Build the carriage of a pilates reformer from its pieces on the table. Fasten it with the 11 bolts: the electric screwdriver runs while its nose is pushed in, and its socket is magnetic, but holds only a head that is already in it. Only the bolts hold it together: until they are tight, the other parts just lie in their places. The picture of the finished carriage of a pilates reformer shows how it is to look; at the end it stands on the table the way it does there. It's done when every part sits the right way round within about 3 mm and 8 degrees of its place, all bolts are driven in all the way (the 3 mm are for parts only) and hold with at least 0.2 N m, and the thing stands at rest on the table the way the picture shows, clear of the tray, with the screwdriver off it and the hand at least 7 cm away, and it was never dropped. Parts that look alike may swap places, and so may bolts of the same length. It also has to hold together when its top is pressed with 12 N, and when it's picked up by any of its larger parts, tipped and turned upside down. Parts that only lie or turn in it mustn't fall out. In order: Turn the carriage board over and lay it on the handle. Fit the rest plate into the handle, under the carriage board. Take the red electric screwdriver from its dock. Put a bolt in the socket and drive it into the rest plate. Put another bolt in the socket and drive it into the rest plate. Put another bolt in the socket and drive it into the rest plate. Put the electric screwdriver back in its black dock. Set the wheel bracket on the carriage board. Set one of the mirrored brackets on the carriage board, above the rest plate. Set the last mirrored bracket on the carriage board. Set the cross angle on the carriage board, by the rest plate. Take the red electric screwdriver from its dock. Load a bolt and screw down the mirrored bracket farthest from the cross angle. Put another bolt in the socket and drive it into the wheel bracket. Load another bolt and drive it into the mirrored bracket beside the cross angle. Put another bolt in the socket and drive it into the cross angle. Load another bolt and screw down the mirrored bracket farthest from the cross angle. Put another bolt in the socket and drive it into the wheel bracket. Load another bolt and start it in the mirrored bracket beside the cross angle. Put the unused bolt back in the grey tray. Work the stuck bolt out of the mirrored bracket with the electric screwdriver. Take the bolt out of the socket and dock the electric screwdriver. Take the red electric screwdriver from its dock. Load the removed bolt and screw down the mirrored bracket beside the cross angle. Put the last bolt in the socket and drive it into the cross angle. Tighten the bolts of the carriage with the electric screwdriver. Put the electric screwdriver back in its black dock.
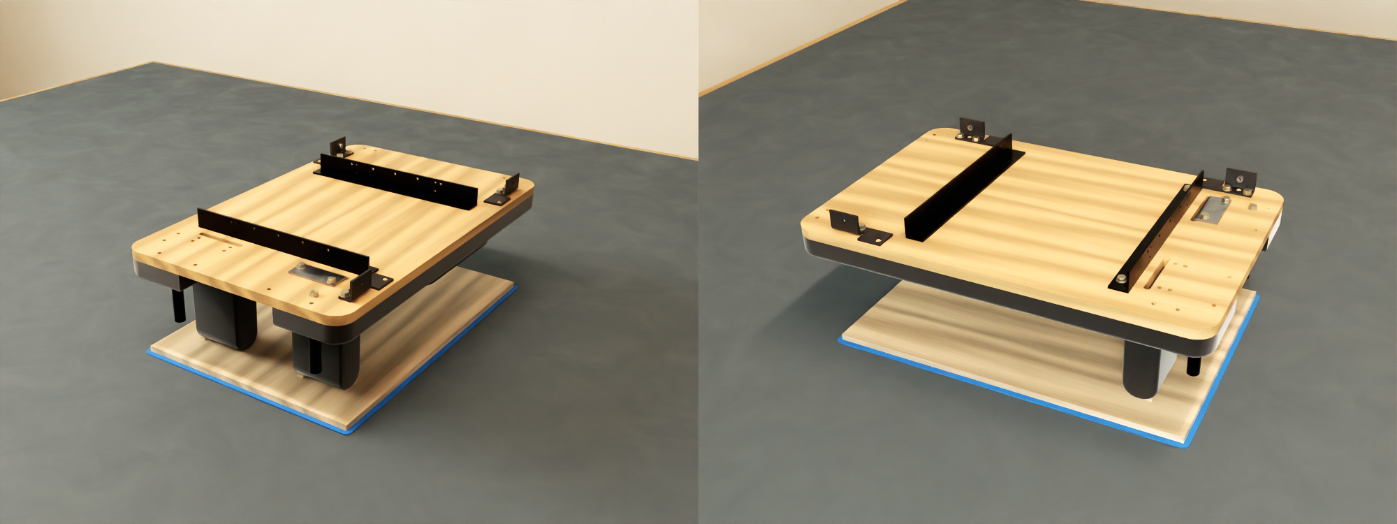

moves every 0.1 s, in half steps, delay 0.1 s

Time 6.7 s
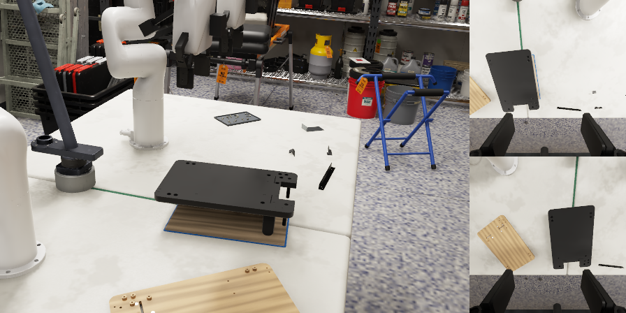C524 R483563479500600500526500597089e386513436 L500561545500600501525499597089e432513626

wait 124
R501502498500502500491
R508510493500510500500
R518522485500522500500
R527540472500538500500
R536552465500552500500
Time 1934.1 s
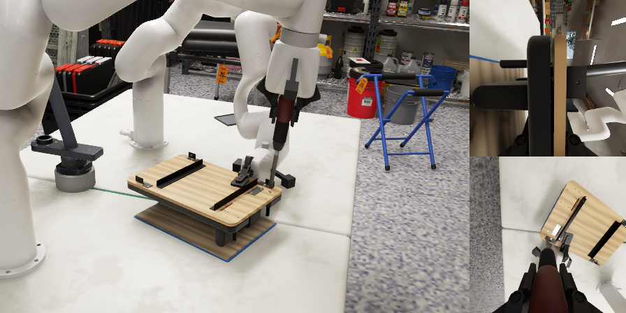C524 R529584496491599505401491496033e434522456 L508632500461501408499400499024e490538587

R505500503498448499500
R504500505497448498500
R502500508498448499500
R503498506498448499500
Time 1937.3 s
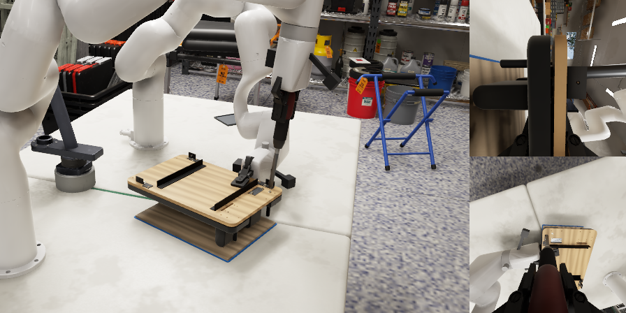C524 R529584499491599495447491416033e438525457 L508632500461502408499400499025e490538587

hold
hold
hold
hold
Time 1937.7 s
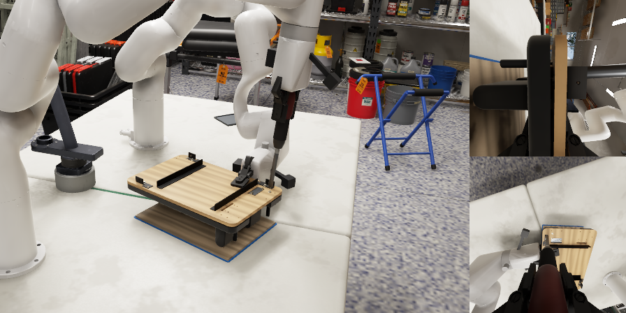C524 R529584499490599495447491415033e438525457 L508632500461502408499400499025e490538587

R501502498
R501502498
R500502500
hold
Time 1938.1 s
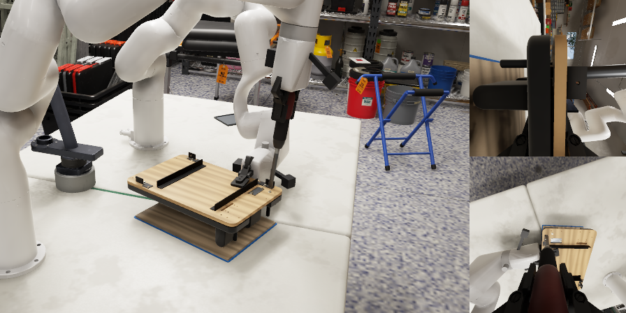C524 R529584499491599495447491415033e438525457 L508632500461502408500400499024e490538587

hold
R500502500500492500500
R498502503498472499500
R495502504498454499500
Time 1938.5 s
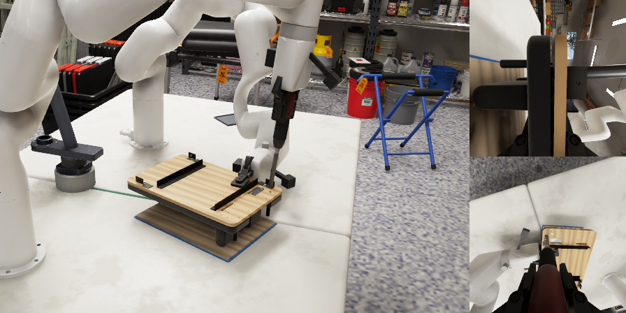C524 R529584499491599495454491411033e438525457 L508632500461502408499400499024e490538587

R493502505498446499500
R494500503498448499500
R495502504498448499500
R495500504500446500500
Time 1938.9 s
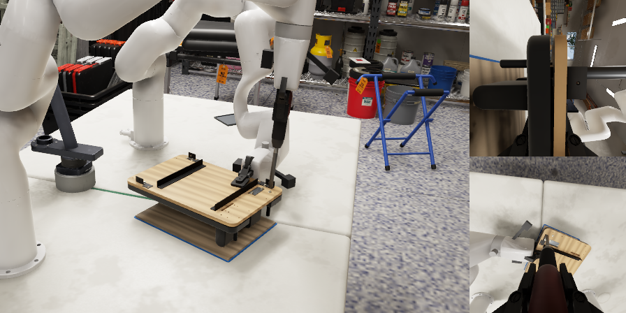C524 R527584500495600492491491401033e436523457 L508632500461501408499400499024e490538587

R494502503500448500500
R492502502501446498500
R493502505498446499500e490494490
R494500503499448502500
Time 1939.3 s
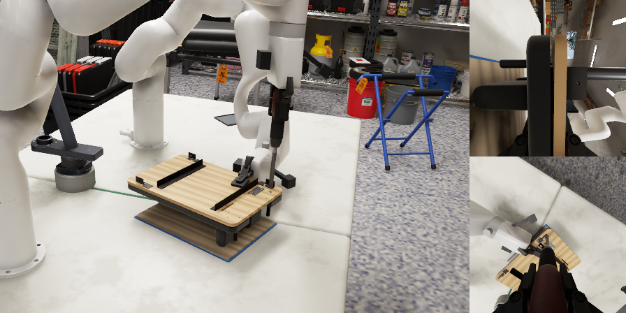C524 R526584500498599490530491405033e434522456 L508632500461502408499400499024e490538587

R493500501500448500500
R493500501503448499500
R493500501503448499500
R492500502501446498500
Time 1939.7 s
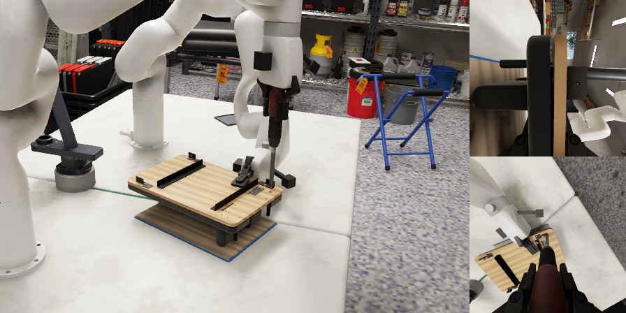C524 R525584500501599490563491423033e431520454 L508632500461502408499400499025e490538587

R493500501501446498500
R494498499504446500500
R495498497504448500500
R493500496502448501500
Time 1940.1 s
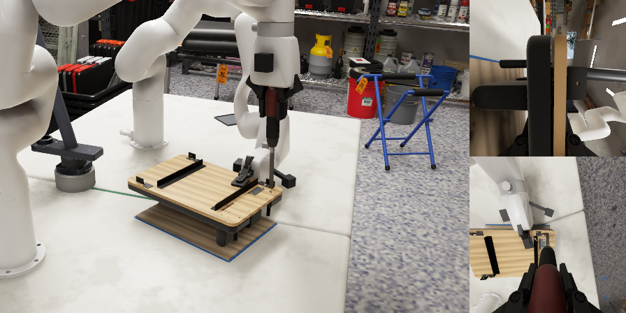C524 R524584499505600492588492453033e426518453 L508632500461501408499400499024e490538587

R493500501498446499500
R495500497500456500500
R497500498502476501500
hold
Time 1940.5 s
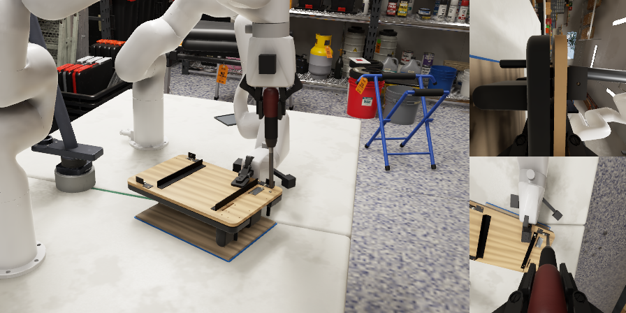C524 R523584498508599494598491481033e423517452 L508632500461502408499400498024e490538587

hold
hold
hold
hold
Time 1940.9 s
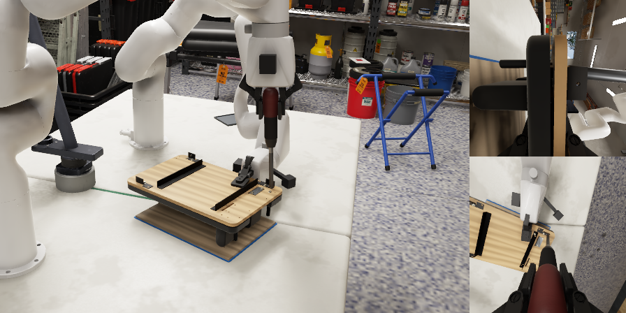C524 R523583498508599493598491482033e423517452 L508632500461501408499400499024e490538587

R498500499502488501500
R497502498503466502500
R497500494503452502500
R494502494502446501500
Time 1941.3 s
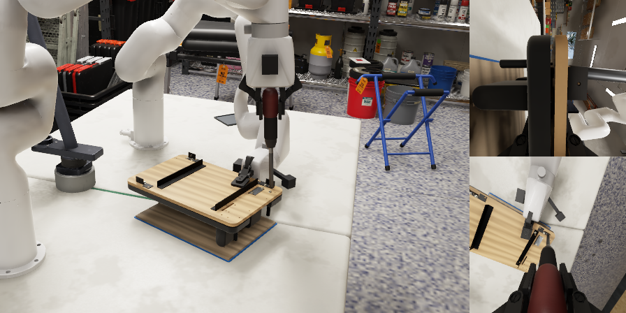C524 R523583498509599496600491502033e421516452 L508632500461501408499400499024e490538587

R494500494499448502500
R498500492501448503500
R499500490501448503500
R499500490501446503500
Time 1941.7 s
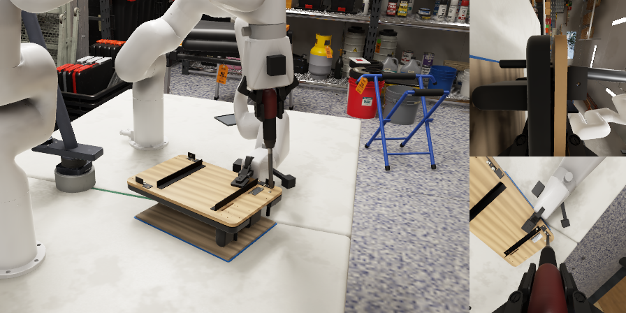C524 R522583497510599499591491540033e419515451 L508632500461501408499400499024e490538587

R500500488501446503500
R501500489501448503500
R501500489501448503500
R501500489502448504500
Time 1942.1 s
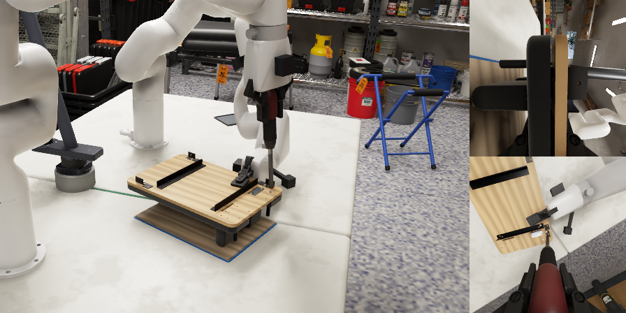C524 R523583496510599503565491575033e418515451 L508632500461501408499400499024e490538587

R502502488502448504500
R504500489502448504500e511504481
R504500489501448503500
R505500487502448504500
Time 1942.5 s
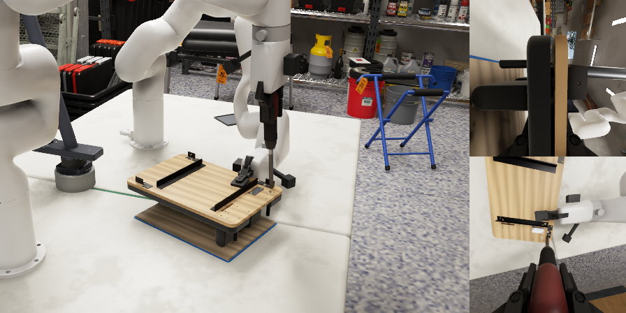C524 R523583495509599505537492593033e420515448 L508632500461501408500400499024e490538587

R505500487502448504500
R507500488503448502500
R507500488503448502500
R509500489503448502500
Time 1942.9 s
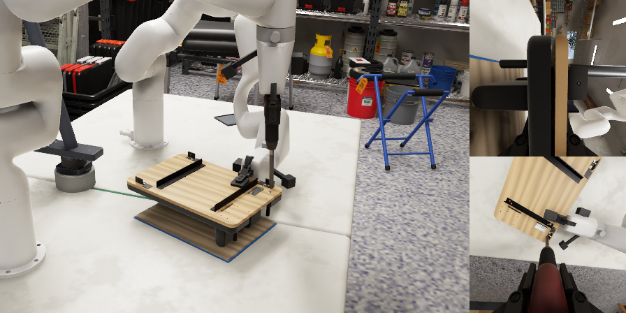C524 R524583494505600507499493600033e423517446 L508632499461502408500400498024e489538587

R508502491503460502500
hold
hold
hold
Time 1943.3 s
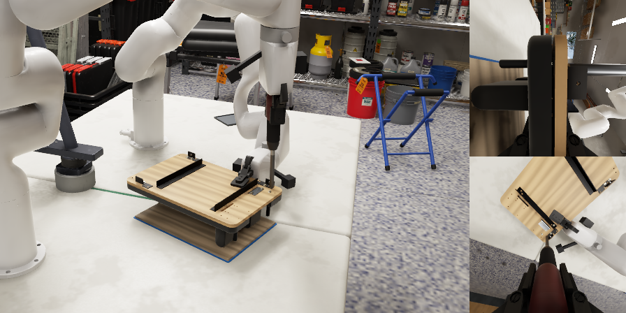C524 R525583494504600507481494598033e425518445 L508632499461501408500400499024e490538587

hold
hold
hold
hold
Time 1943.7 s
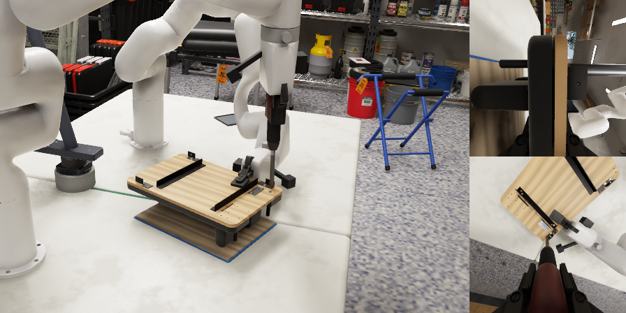C524 R525583494504600508481493598033e425518444 L508632499461501408500400498024e490538587

hold
hold
hold
hold
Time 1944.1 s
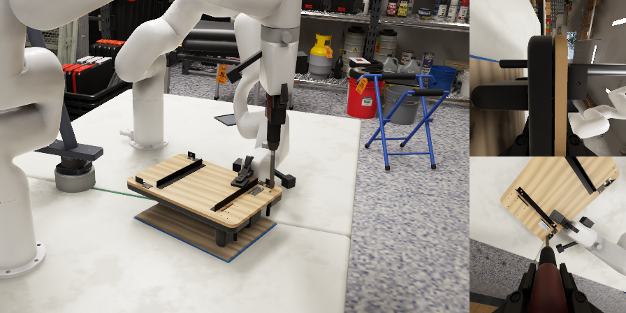C524 R525583494505600508481493598033e425518444 L508632499461502408500400498024e490538587

hold
R500502491502500504500
hold
hold
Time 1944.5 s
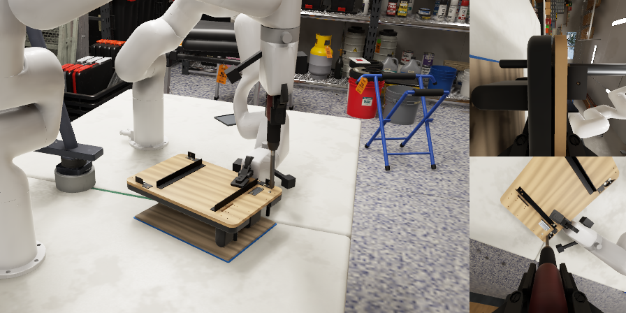C524 R525583494505600508481493598033e424518444 L508632499461501408500400499024e490538587

R502502492
hold
hold
hold
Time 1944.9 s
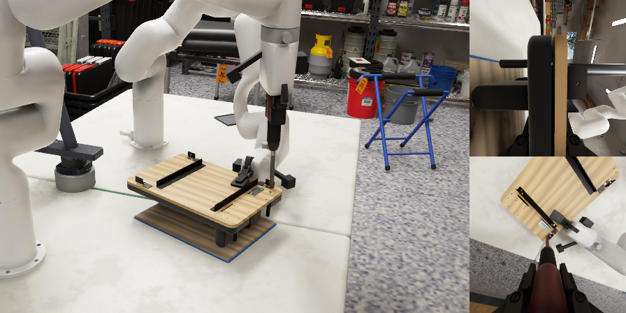C524 R525583494504600508481493598034e425518444 L508632499461501408500400499024e490538587

hold
hold
hold
hold
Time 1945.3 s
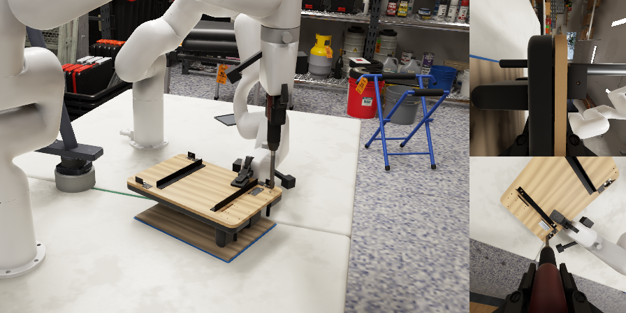C524 R525583493504600508481493598033e424517444 L508632499461501408499400499024e490538587

hold
hold
hold
hold
